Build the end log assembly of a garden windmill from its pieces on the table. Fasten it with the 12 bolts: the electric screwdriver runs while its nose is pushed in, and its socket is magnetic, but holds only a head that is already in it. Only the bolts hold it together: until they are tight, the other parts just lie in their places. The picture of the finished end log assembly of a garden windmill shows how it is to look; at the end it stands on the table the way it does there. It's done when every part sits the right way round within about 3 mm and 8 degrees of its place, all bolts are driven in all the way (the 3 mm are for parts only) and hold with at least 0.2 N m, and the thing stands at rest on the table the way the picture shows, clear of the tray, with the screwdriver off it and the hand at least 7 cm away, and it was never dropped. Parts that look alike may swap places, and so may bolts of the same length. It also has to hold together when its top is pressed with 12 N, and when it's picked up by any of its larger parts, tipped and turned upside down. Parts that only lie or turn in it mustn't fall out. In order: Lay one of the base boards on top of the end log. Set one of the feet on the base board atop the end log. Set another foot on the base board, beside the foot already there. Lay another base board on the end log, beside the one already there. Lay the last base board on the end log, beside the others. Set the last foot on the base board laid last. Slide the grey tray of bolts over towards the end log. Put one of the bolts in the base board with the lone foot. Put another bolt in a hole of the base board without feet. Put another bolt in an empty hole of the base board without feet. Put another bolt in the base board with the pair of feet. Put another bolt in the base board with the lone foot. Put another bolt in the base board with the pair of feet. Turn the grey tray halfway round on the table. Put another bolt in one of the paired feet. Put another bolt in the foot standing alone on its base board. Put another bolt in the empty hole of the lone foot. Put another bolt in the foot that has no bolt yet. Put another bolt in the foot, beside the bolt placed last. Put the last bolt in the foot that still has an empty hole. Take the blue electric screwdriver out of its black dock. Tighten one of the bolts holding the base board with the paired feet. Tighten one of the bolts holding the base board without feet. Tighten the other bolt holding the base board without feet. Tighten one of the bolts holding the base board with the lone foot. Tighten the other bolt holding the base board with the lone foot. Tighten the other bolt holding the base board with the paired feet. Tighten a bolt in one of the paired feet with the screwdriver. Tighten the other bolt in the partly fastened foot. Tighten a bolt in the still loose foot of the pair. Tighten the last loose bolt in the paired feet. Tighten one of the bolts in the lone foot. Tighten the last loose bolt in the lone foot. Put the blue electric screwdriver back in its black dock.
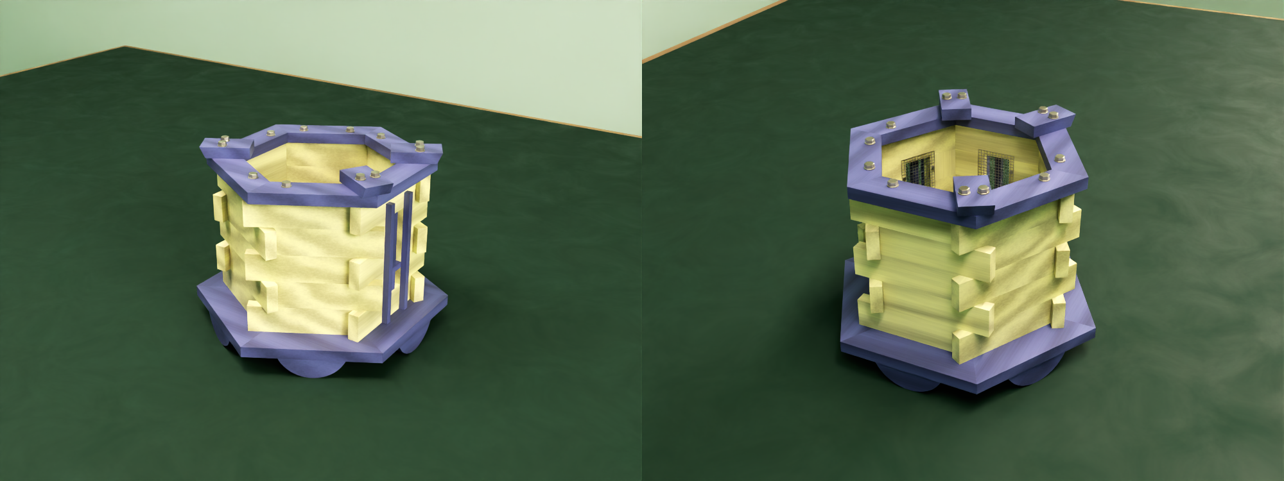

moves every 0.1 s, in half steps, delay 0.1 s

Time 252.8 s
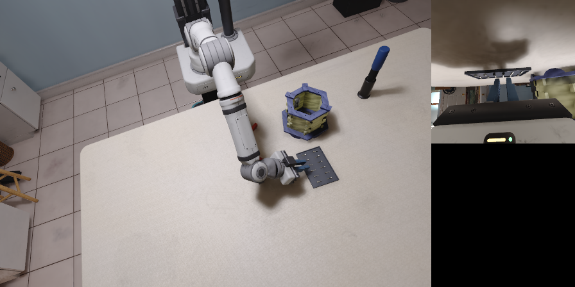C558 R545730353579555528467499594013e479638407

R520514508500498500500
R515512506
R509510505
R504508502
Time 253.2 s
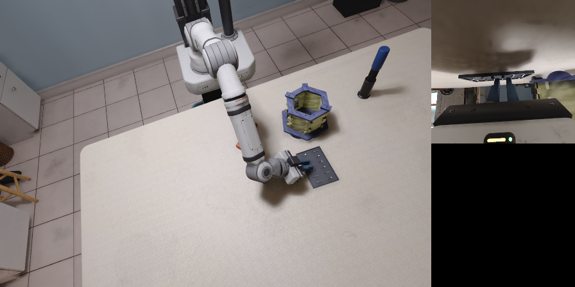C558 R549733354579554529466499594013e481640407

hold
hold
R500500500
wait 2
R499500502500498500500
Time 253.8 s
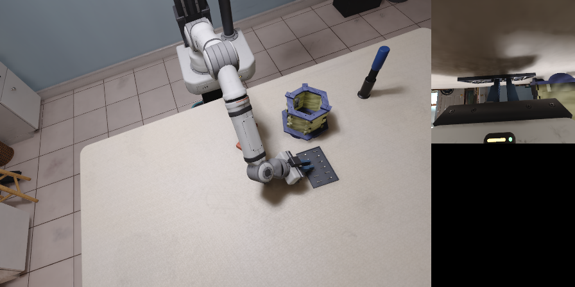C558 R549734355579554529466499594013e481640406

hold
R500500500
hold
R500502500
R502502501
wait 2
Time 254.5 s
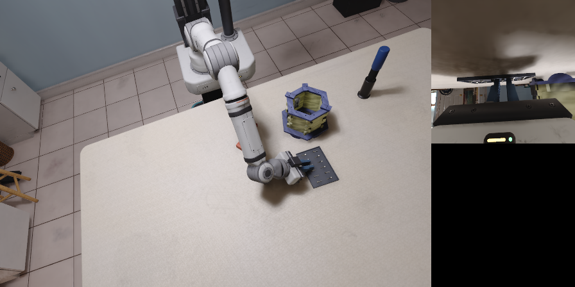C558 R550734355578554530465499594013e481641406

hold
hold
hold
R498502499
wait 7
R499502502500500500487
hold
hold
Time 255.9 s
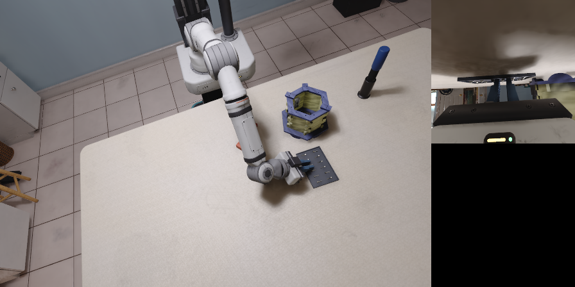C558 R549734355579554530465499594013e481641406

hold
hold
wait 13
R500500500
R500496500499500502500
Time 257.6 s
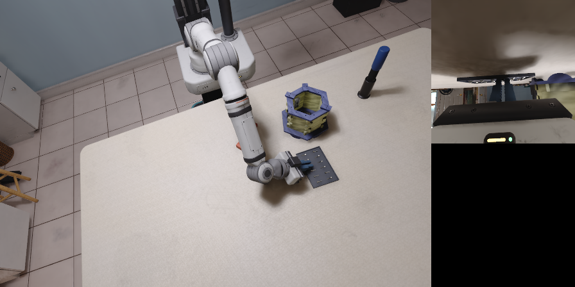C558 R549734355579554530465499594006e481641406

R501486503497502505500
R503470508495502513500
R503456515494504524500
R504444522492504537500
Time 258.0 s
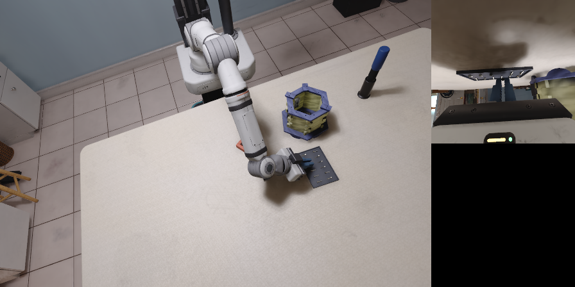C558 R549728356573562527467498594006e482632411

R506436528491506547500
R506430532489506555500
R505428534488506559500
R504426536489506562500
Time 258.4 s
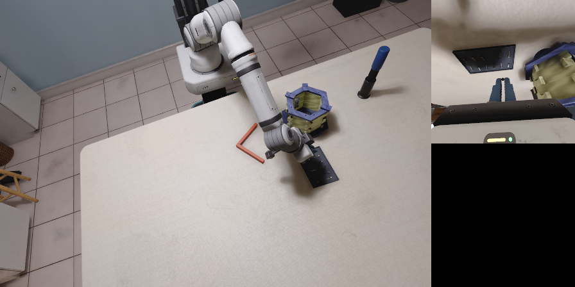C558 R550713363546587518473494596006e487615425

R503426538489508562500
R504432540487508561500
R507444547487508561500
R512456556489508562500
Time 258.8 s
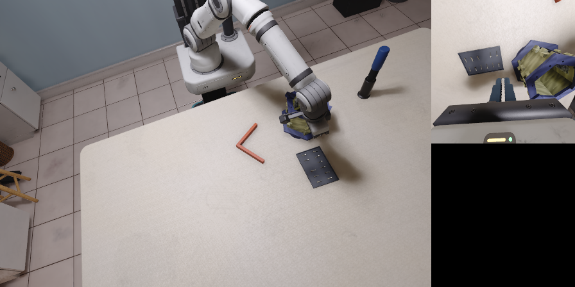C558 R551698372505600508482493598006e495608438

R515472562489506560500
R514490564490506554500
R513504558491506543500
R510510546494504533500
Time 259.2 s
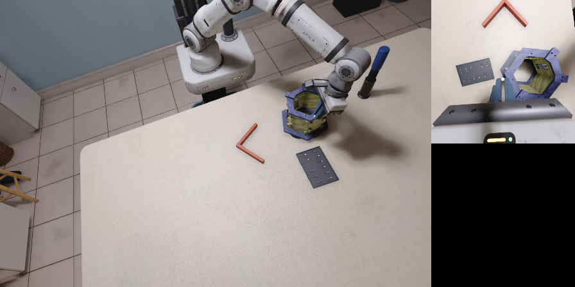C558 R554694385468595501490495599006e507611445

R507510530497502523500
R503512515
R502510505
R499504502500500500500
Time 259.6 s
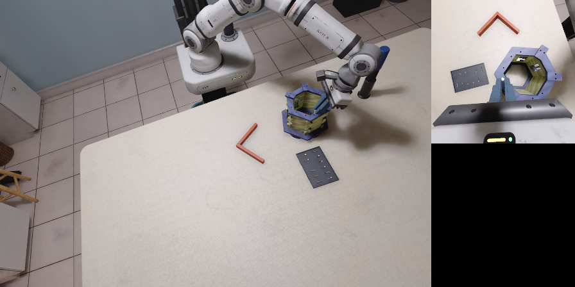C558 R555697389458591500491496599006e512614446

hold
hold
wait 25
R500502500
R498506499
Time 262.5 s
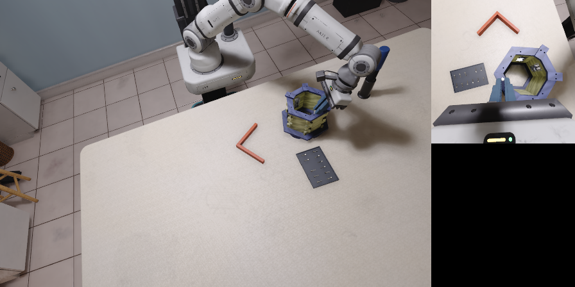C558 R555697389458591500491496599006e512614446

R498506499501500498500
R498504499
R499504502
hold
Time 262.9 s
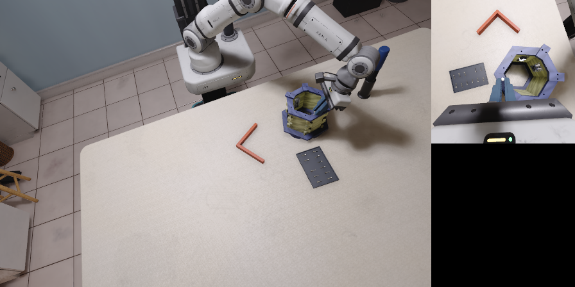C558 R555698389459591500491495599006e512614446

R499502502
R500502500
R500502500
R500502500
